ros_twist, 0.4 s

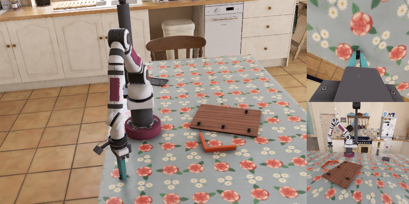R -81 -342 23, 0 -1 -100, 45 -89 1, 11. Camera 45 -1306 819, 1 89 -46, 100 -4 -7

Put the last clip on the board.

twist: {linear: {x: 0.093, y: -0.017, z: 0.060}, angular: {x: -0.01, y: 0.01, z: 0.08}}
gripper: {position: 0.000}
